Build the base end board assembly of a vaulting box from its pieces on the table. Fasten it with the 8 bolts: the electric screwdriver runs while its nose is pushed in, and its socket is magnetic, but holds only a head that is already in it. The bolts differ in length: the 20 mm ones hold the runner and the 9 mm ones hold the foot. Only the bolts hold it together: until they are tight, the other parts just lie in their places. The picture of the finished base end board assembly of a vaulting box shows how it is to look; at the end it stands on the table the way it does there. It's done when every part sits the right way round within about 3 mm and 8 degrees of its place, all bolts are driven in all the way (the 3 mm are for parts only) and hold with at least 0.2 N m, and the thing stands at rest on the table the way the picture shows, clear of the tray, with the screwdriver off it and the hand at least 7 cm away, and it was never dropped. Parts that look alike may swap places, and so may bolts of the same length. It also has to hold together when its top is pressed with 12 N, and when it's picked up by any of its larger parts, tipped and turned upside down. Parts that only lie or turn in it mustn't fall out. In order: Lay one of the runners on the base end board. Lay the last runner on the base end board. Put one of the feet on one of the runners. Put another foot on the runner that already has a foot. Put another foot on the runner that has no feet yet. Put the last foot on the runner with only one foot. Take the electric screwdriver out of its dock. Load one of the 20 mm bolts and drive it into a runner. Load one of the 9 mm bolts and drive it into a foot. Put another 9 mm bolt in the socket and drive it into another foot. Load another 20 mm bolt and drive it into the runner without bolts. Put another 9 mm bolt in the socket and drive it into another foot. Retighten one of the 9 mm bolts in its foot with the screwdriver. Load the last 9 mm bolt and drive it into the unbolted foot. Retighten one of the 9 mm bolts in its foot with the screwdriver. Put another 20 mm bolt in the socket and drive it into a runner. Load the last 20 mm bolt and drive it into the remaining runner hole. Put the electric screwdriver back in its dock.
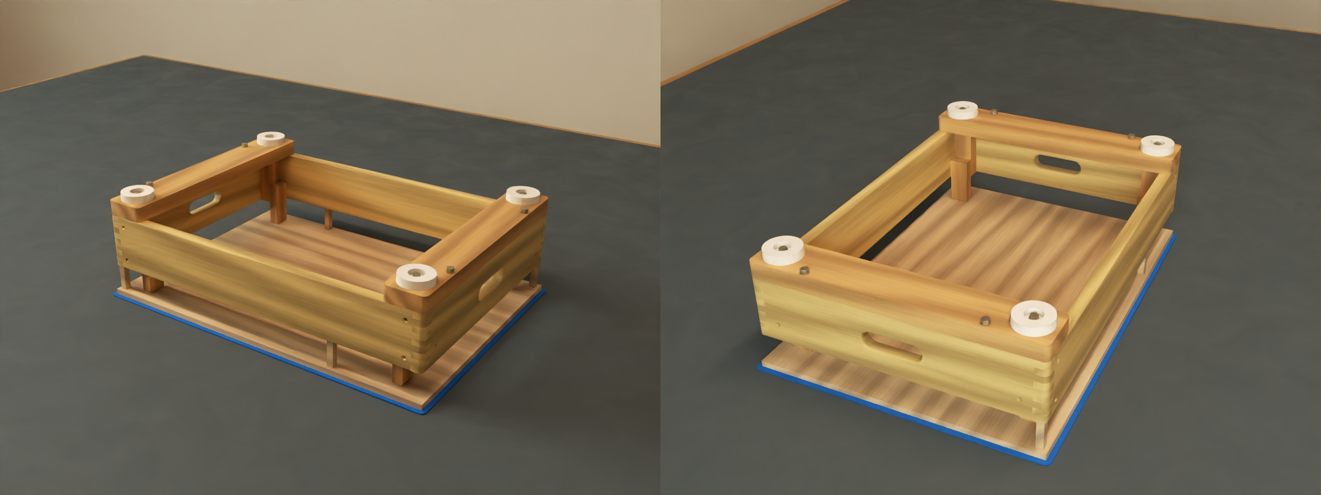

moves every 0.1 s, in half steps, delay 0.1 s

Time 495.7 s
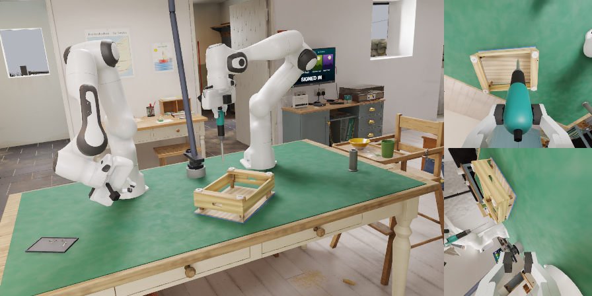C516 R405623575576557533443582491014e370498630 L499570640500600499557501582035e598514712

R446518468437452505500 L566516553
R442520471439450504500 L547522540
R440520472441446505500 L527526524e522520527
R439518474444444508503 L511526512
R442516473446442509500e489502502 L502518505
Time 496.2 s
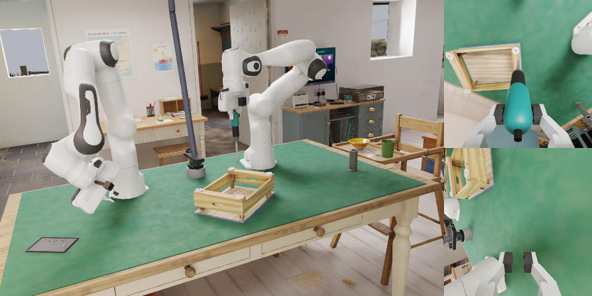C516 R390628568560575526461556427014e370498631 L512576651500600500557500582035e608522722

R442516471451440508500 L500506500
R443516469452438509496
R443516469456436512500
R444518472457436513500
R444518474461434514500 L500498500
